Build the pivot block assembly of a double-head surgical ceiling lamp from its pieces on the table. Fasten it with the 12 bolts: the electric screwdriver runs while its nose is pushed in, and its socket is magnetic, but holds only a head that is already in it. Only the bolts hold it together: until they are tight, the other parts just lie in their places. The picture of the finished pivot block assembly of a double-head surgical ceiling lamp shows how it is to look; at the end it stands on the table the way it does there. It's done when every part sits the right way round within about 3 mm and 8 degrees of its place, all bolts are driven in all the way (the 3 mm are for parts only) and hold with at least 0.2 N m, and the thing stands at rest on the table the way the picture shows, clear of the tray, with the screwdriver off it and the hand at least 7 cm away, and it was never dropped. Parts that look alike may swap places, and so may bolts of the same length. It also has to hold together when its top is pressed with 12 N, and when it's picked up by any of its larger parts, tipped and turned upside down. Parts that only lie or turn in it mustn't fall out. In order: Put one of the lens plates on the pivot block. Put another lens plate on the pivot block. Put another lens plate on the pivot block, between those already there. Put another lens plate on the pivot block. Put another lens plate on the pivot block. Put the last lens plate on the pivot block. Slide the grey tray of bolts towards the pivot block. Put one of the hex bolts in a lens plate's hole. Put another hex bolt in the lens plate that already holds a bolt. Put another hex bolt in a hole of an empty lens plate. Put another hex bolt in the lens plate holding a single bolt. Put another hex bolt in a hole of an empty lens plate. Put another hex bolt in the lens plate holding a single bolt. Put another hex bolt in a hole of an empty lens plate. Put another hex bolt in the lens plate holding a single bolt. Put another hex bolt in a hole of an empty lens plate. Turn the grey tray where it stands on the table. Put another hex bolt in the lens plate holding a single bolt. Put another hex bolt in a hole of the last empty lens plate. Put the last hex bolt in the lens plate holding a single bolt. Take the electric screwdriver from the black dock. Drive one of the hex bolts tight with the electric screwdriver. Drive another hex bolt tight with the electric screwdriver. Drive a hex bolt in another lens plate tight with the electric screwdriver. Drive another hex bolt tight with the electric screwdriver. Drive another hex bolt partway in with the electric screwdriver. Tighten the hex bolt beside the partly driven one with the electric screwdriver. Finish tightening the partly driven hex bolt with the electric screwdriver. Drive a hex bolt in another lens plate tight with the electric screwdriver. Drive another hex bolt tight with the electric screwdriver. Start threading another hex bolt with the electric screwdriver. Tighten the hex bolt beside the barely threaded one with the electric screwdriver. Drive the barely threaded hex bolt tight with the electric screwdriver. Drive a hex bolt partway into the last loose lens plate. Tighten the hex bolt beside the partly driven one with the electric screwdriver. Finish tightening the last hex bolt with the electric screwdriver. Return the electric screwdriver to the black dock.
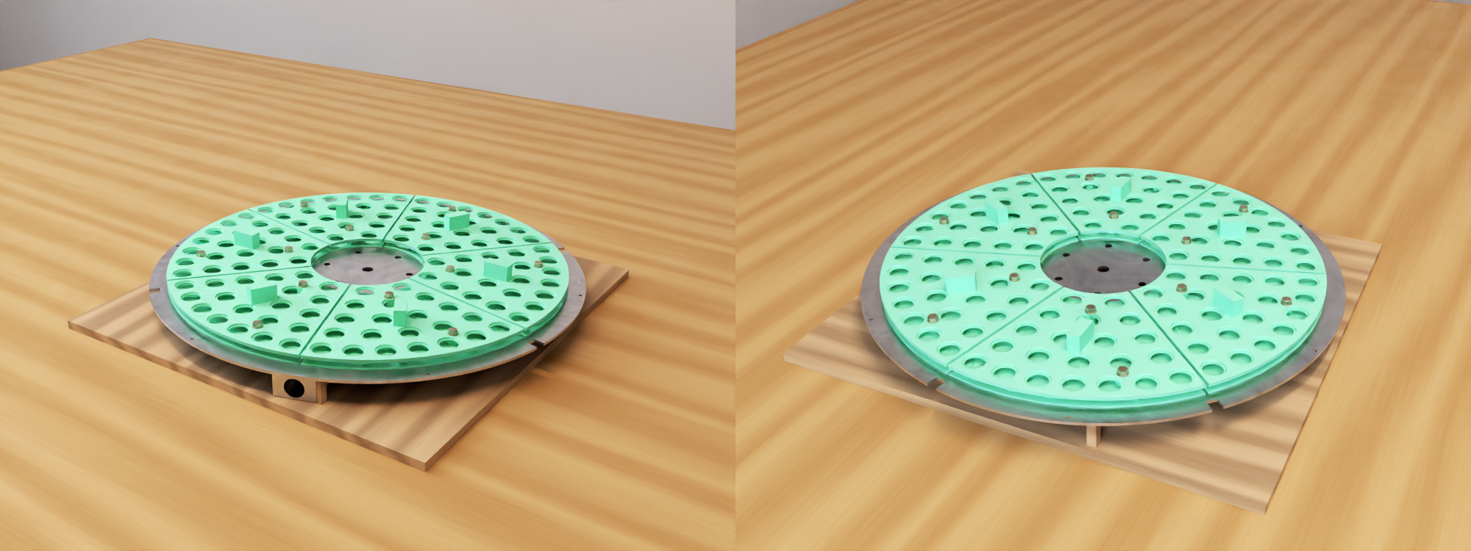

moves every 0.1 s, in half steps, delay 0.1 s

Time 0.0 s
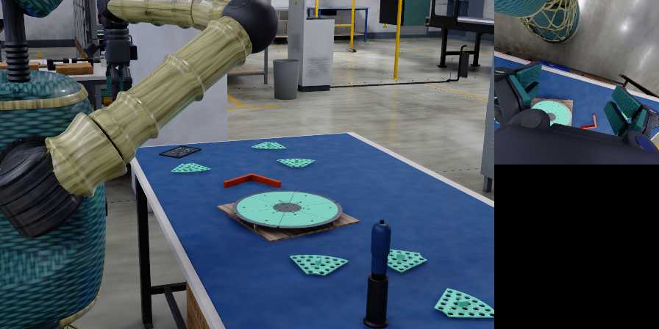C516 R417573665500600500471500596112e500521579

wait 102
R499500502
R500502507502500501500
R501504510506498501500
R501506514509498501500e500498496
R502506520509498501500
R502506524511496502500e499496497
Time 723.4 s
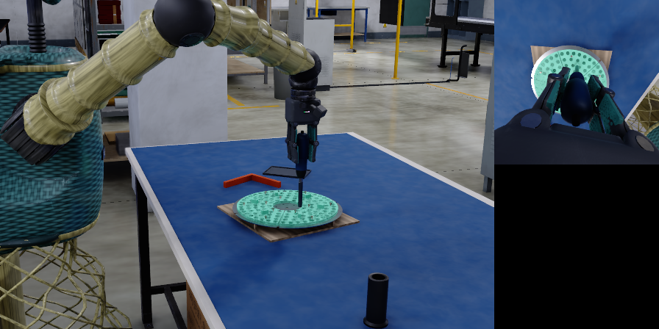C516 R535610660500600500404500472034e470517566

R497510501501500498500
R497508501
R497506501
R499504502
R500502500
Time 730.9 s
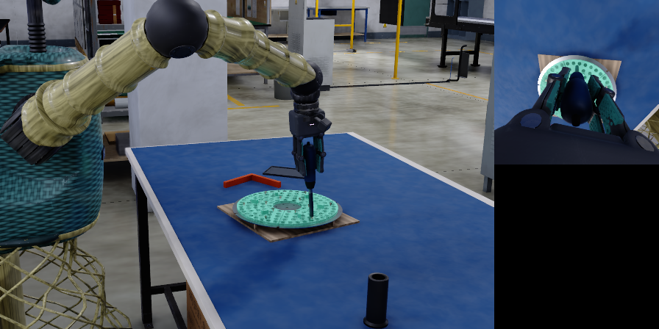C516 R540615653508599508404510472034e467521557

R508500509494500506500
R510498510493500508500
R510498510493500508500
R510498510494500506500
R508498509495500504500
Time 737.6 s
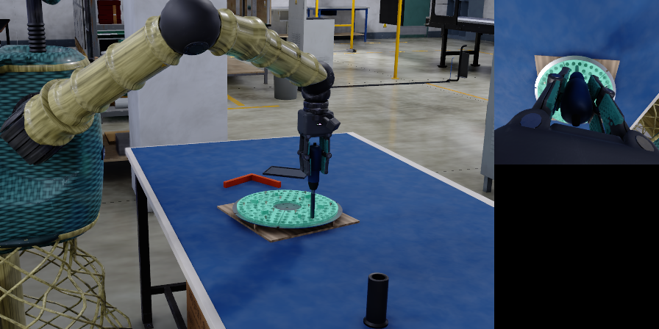C516 R543617656500600502404501472034e472520565

hold
R500506500
hold
hold
hold
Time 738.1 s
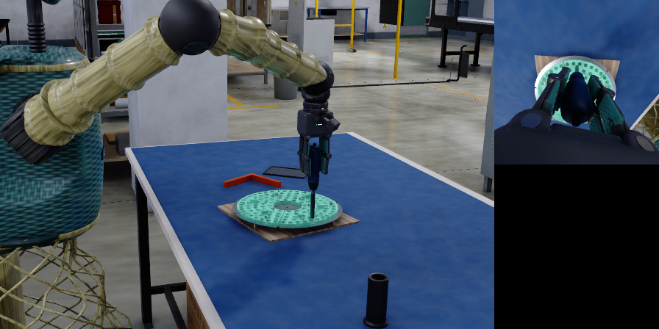C516 R543617656500600502404501472034e472520565

R500506500
hold
hold
hold
hold
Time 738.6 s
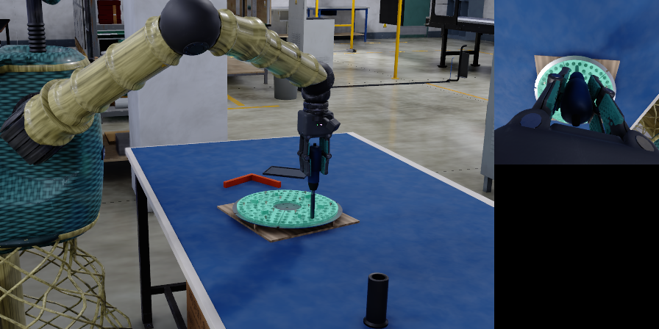C516 R543617656500600502404501472034e472520565

R500506500
hold
hold
R498506499
hold
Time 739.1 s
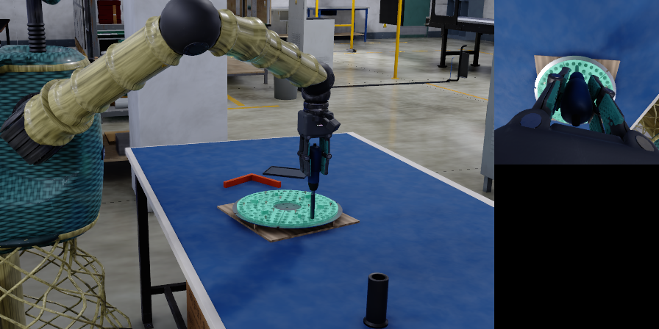C516 R543617656500600502404501472034e472521565

R500506500
Re505508499
R500506500
hold
hold
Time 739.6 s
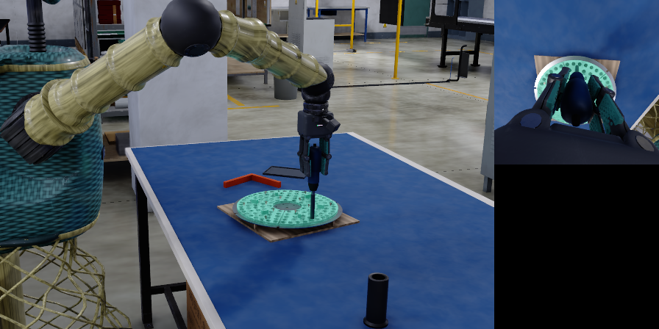C516 R543617656500600502404501472034e472521565

hold
R500506500
hold
hold
hold
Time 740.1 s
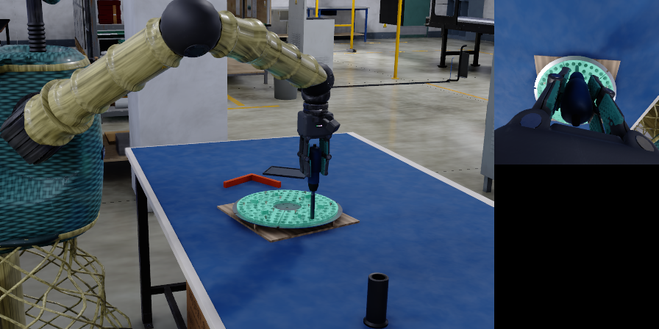C516 R543618656500600502404501471034e473521565

R500506500
hold
hold
hold
R500506500
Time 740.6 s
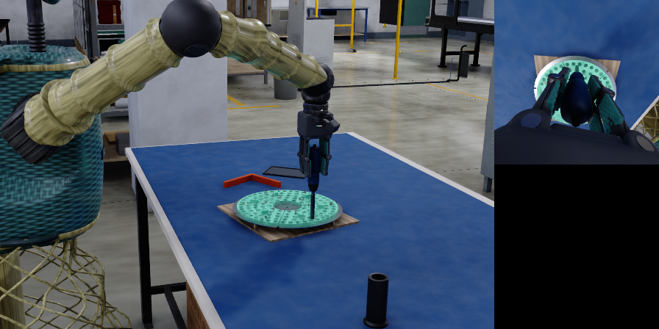C516 R543618656500600502404501472034e473521565

hold
R500508500
hold
hold
hold
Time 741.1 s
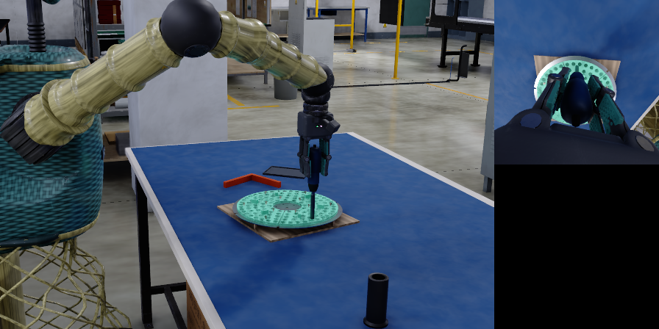C516 R543618656500600502404501472034e473521565

hold
hold
hold
hold
hold
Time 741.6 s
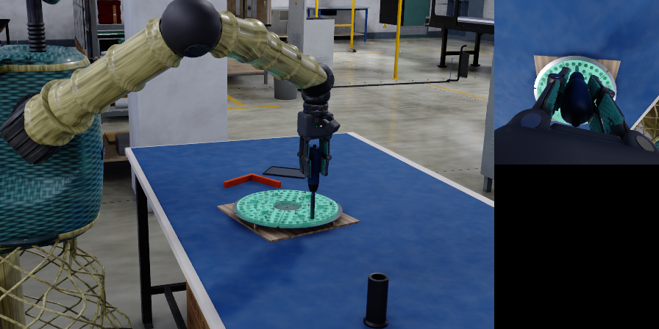C516 R543618656500600502404501472034e473521565

hold
R500502500
R500498500
R500496500
R500496500
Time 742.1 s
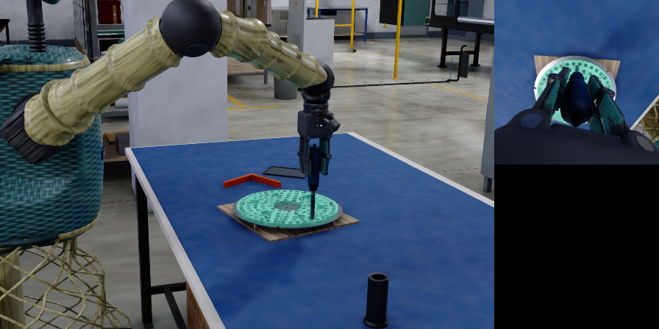C516 R543617656500600502404501472034e472521565

R500496500
hold
R498494499
hold
R500492500
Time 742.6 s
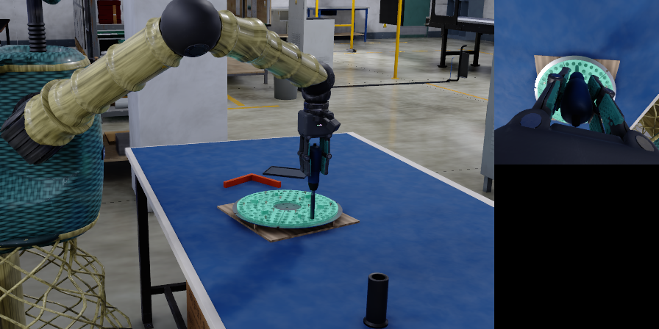C516 R543617656500600503404501472034e472521564

hold
R501490503
R499490502
hold
hold
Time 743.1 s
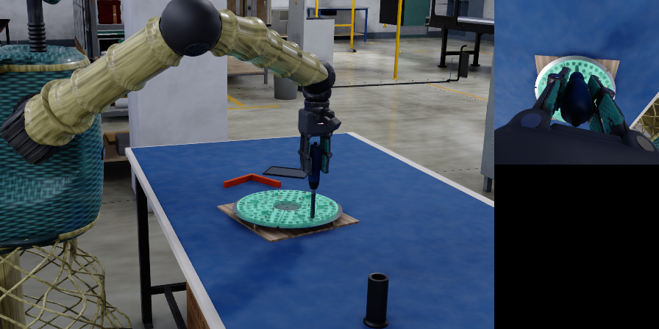C516 R543616656500600502404501472034e472520565

hold
hold
hold
R499496502
hold
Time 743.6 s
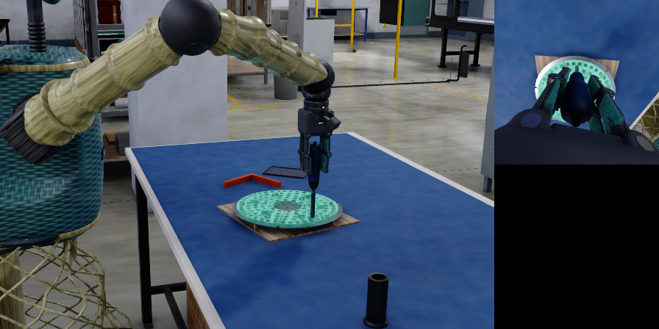C516 R543616656500600502404501472034e472520565

hold
hold
R497494501
R498492499
R500488500
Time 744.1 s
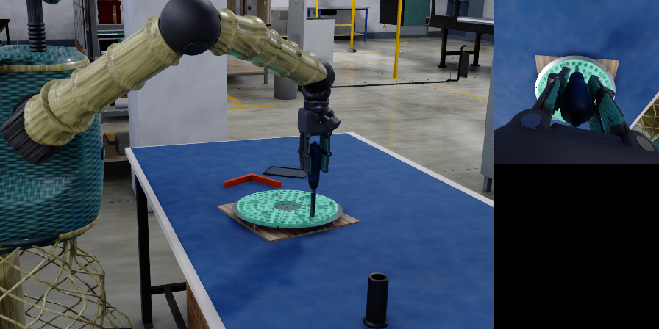C516 R543615656500600502404501472034e472520565

R498486503
R493484508
R486482517
R481478526
R477480533e499490513
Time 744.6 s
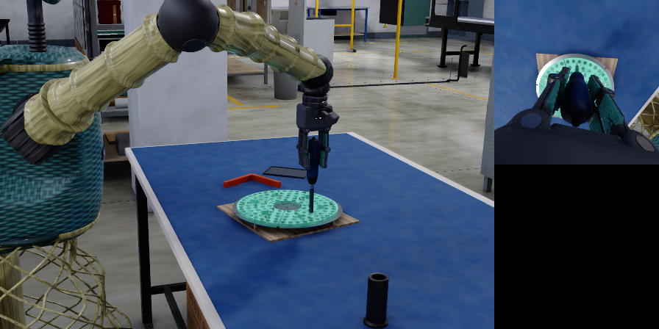C516 R541612658500600502404501472034e471517566

R474484538
R472490537
R472494537
R475500532
R481504526
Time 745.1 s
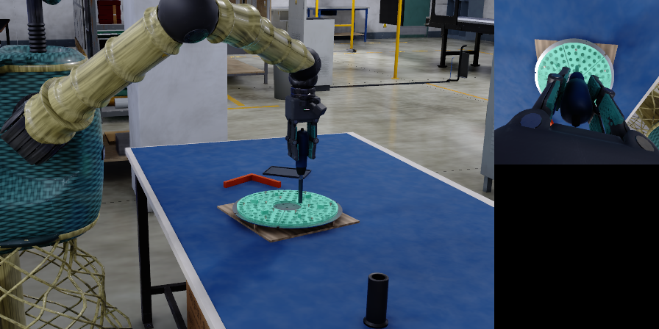C516 R534609667500600502404501472034e471514571

R486508517
R493510508
R499508502
R500506500e505508499
R499504502
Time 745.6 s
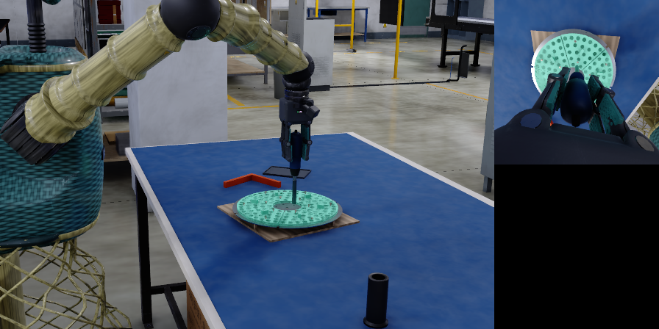C516 R532612670500600502404500472034e472515573

R499502502
hold
hold
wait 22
R501500498
R504502493501500503500
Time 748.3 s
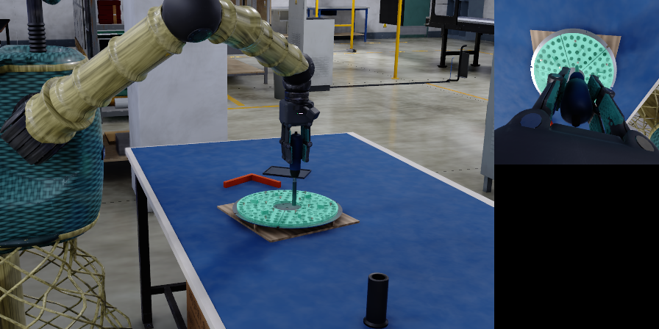C516 R532613670500600502404501472034e472515573

R506506490500500504500
R510506487500500504500
R508506491500500504500
hold
R500502500
